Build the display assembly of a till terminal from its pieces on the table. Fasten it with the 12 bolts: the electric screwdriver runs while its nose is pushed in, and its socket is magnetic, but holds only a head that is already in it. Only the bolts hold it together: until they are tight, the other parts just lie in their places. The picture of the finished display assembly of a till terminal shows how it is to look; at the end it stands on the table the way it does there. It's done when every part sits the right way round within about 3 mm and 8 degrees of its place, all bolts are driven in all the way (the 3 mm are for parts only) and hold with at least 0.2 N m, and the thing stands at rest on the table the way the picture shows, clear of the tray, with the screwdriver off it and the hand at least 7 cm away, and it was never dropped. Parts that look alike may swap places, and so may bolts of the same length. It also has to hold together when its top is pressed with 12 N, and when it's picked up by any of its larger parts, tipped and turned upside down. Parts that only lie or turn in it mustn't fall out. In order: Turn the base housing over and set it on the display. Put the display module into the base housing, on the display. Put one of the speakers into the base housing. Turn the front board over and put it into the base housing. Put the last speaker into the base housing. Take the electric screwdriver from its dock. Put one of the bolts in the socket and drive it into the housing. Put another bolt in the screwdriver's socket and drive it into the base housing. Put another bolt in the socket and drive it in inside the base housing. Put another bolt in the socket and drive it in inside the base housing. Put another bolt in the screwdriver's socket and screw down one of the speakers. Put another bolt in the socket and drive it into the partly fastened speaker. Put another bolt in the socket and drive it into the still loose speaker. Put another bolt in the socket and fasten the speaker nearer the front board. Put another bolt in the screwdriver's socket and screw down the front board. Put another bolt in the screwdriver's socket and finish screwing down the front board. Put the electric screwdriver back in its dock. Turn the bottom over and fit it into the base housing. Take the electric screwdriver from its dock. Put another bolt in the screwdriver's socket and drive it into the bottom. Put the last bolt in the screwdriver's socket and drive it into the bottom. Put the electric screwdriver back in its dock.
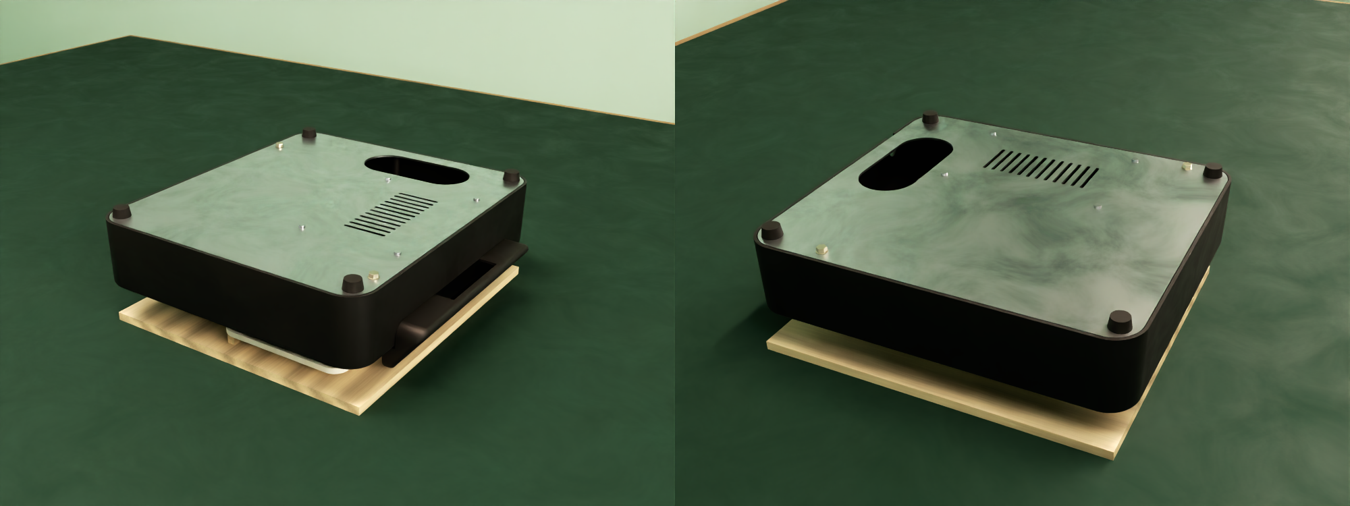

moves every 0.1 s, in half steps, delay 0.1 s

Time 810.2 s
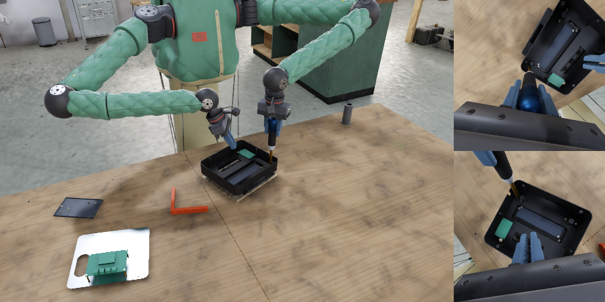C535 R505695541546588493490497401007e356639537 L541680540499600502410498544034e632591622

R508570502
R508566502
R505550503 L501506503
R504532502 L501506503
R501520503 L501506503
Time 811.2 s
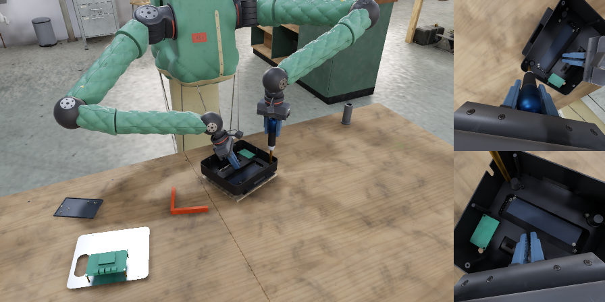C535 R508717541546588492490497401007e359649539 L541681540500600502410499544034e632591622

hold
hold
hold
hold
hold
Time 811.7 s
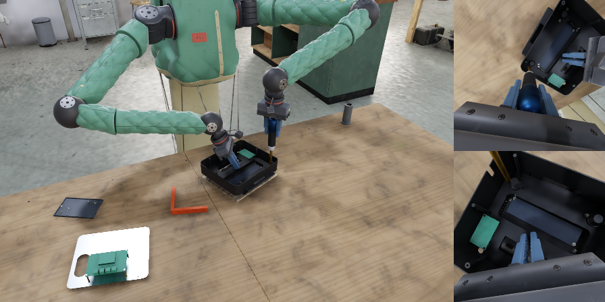C535 R508717541547588493490497401007e359649539 L541681540499600502410498544034e632591622

hold
hold
hold
hold
hold
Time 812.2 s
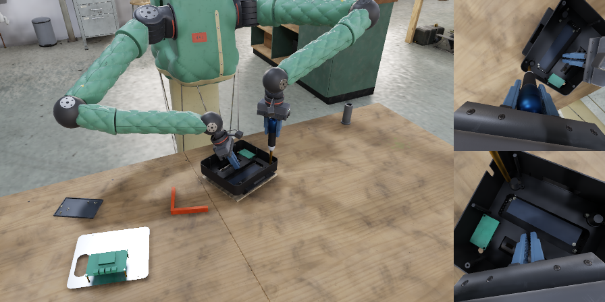C535 R508717541547588493490497401007e359649539 L541681540499600502410498543034e632591622

hold
hold
hold
hold
hold
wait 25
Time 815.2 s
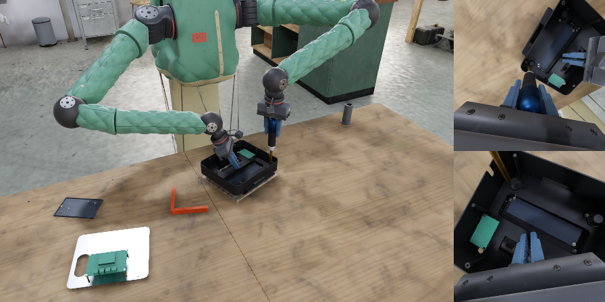C535 R508717541547588493490497401007e359649539 L541681540500600502410499544034e632591622

hold
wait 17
L501504503
L501498503
L501492503
L501490503
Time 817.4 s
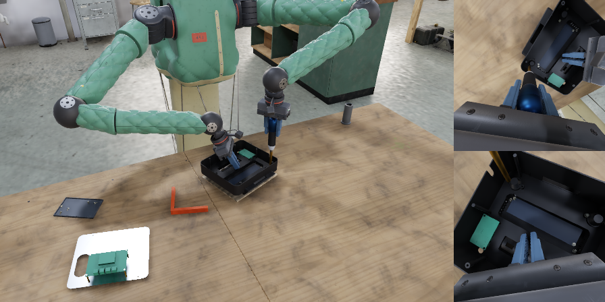C535 R508717541547588493490497401007e359649539 L541680540499600502410498544034e632591622

L501488503
L501484503
L498484504
L498492504
L501496503
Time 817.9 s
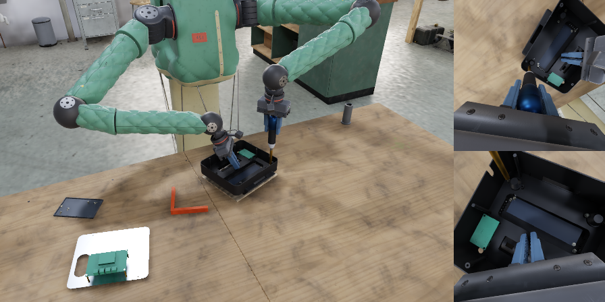C535 R508717541547588493490497401007e359649539 L541678540500600502410499544034e632590622

hold
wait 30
R497492501 L501484503
R493472501 L501464503
R488446503 L498440504
R480424506499498502500 L494420504500498500500
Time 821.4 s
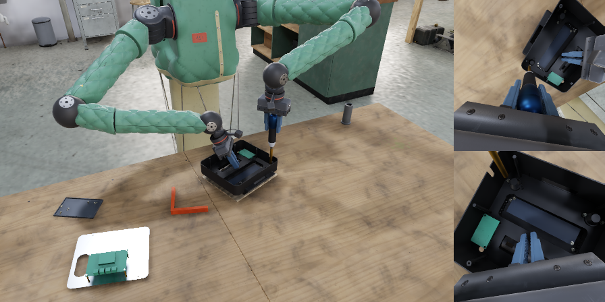C535 R506714541546588493490497401007e357646539 L541674540500600502410499544034e633587623

R466424502497492503500 L479418503497490503500e491466496
R446436493493484506500 L455424501492480507500
R425458481490474508500 L430438499490470511500
R411484474487466509500 L412460499489462515500
R402502468486462511500e435462532 L402472499488456516500e467494463
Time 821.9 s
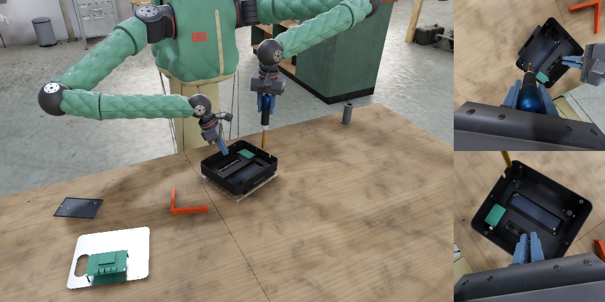C535 R492698538543590494505490401007e342633544 L529655540493600496404495528034e629579621

R402510468485460513500 L401476500489454519500
R402508468485460513500 L398474501491456520500
R405506472486462511500 L402476503491458520500
R404508469486460511500 L402476503492456523500e460500457
R406508470488460512500 L402474501493458525500
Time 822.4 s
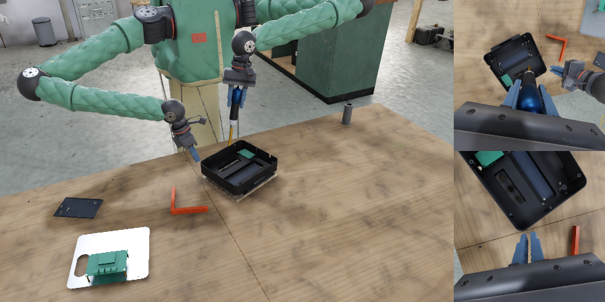C535 R467701529536593496539481410007e327626553 L504650540482597482402480491034e621577612

R402506468490458513500 L401474500495458526500
R404506469490458513500e461476537 L401478500496458527500e451508453
R406506470490460511500 L405476500496462527500
R404508469490460511500 L411476503496464527500
R403508471490458511500 L426480503498470523500
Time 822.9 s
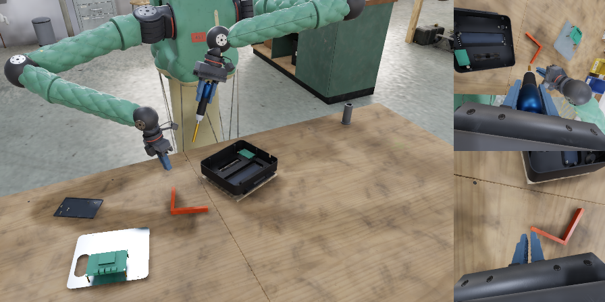C535 R437704519527596499575479438007e310618569 L474644539468589467424455454034e606577599

R403506471492458512500 L446482502499478517500e466512473
R403508471492458512500e475488530 L468486503499486511500
R403508471492458512500 L482490505499492506500
R405504472495458511500 L492492503498496504500
R405508472497458512500
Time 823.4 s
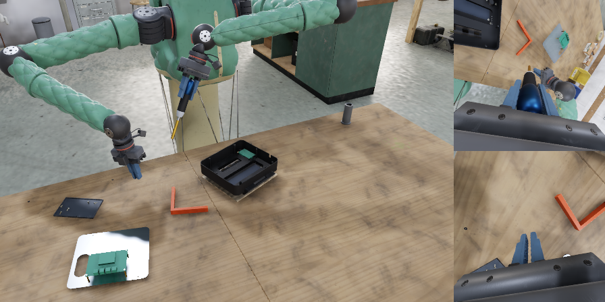C535 R412706511518598500594483470007e303615578 L462641539463585461438447443034e601577595

R404508469497458512500 L501496503499500502500
R403506471497458512500
R405506472497458512500
R405508472498458510500
R415522474498464508500
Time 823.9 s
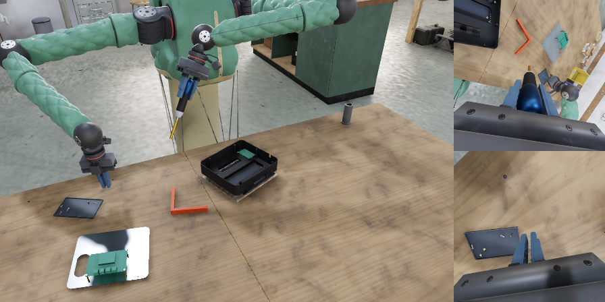C535 R383710501506600503599494515007e296612588 L462641539463584461438446443034e601578595

R434542481498472508500
R459548488499482506500
R480542495
R494530499499496502500
R501516503
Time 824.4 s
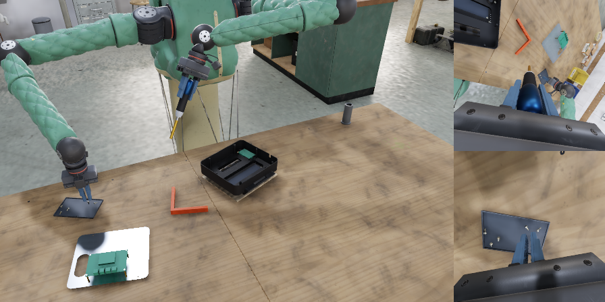C535 R370720497501600504595498533007e297613587 L462641539463584461438446443034e601578595

R500506504
R501500503
hold
hold
R501496503
hold
